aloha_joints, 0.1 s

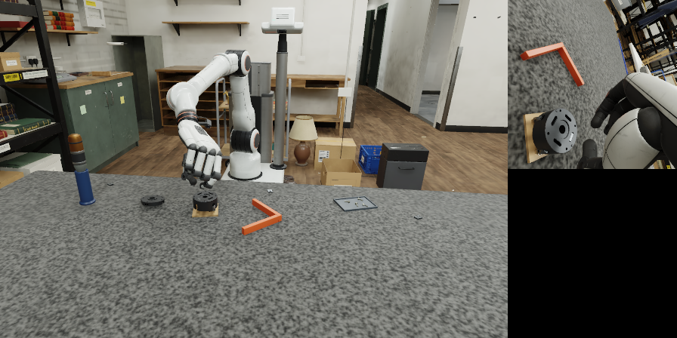R joints 15 7 100 31 53 -116, 683 -53 89, 37 -18 -91, 57 82 7, 10, tips 24 44 155, 25 89 157, 9 62 105, -14 57 94, -30 55 84. Torso joints 233. Base. Camera 1521 212 487, -92 -11 -36, -12 99 1
[0.268, 0.121, 1.746, 0.541, 0.931, -2.033, 0.07, 0.024, 0.044, 0.155, 0.025, 0.089, 0.157, 0.009, 0.062, 0.105, -0.014, 0.057, 0.094, -0.030, 0.055, 0.084, 0.233, 0.000, 0.000, 0.000]

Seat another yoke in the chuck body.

[0.242, 0.107, 1.748, 0.485, 0.913, -1.906, 0.08, 0.024, 0.044, 0.155, 0.025, 0.090, 0.157, 0.009, 0.062, 0.105, -0.014, 0.057, 0.094, -0.030, 0.056, 0.084, 0.233, 0.000, 0.000, 0.000]
